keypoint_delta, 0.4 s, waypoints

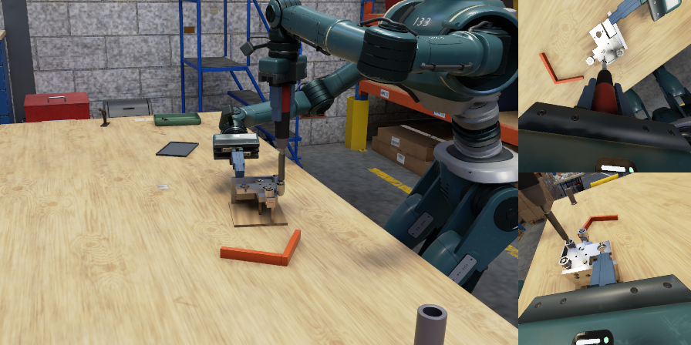R -41 422 1308, 13 37 -92, -99 0 -13, 0. L 53 268 1235, 0 100 1, 62 -1 78, 31. Base. Camera 1267, 0 31 95, 100 -1 0

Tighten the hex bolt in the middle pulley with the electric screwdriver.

R500504500501502502501502502 L500510499481500477519500525
